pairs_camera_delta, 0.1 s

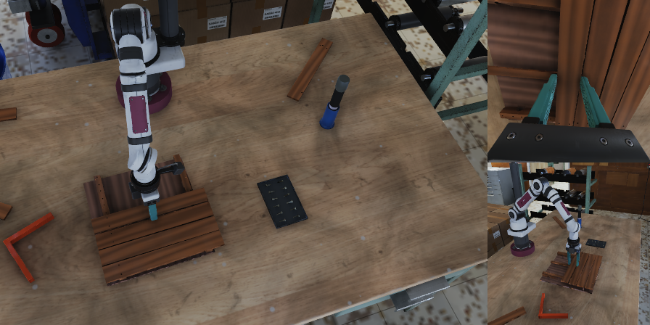R -244 120 1270, -8 53 85, 36 81 -47, 41. Camera 1210, 8 -52 -85

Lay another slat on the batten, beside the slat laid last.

position x=+0 y=+0 z=+0 grip=+14
